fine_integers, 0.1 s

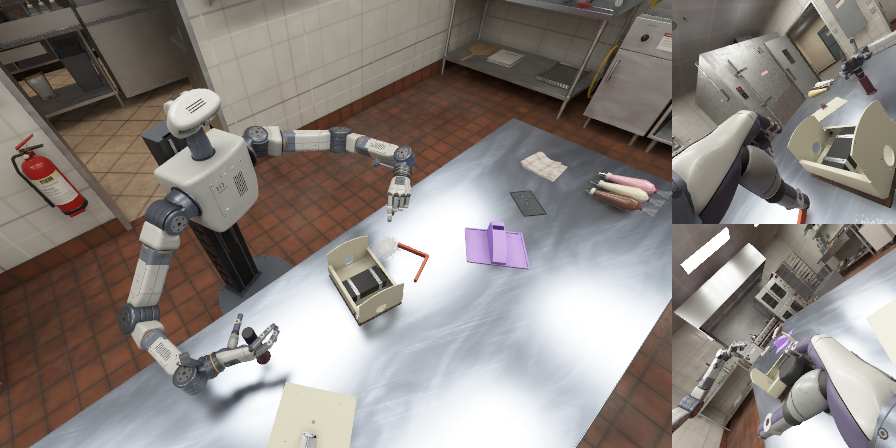R 465 -326 178, -16 99 1, 99 16 6, 96, tips 15 -12 123, 21 103 125, 4 106 125, -13 107 122, -28 104 102. L 658 202 226, 15 -56 -82, -21 79 -58, 66, tips 16 8 124, 15 -102 125, 6 -44 74, -10 -40 66, -21 -39 59. Base. Camera 926 -538 1075, -37 55 -75, 86 50 -7
46501,-32593,17843,-10509,-13082,-11425,9600,1514,-1249,12286,2111,10302,12510,394,10612,12529,-1287,10712,12163,-2807,10445,10217,65833,20237,22634,-3822,28929,-9157,6585,1556,798,12376,1512,-10201,12475,624,-4373,7425,-967,-4029,6557,-2143,-3885,5945,0,0,0

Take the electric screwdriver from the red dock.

46308,-30759,17742,-10512,-13087,-11431,9600,1523,-1211,12288,2056,10543,12384,390,10615,12537,-1289,10724,12160,-2754,10434,10289,65810,20207,22606,-3823,28927,-9157,6624,1562,876,12370,1520,-10246,12467,626,-4382,7352,-973,-4094,6495,-2141,-3885,5953,-2,0,0
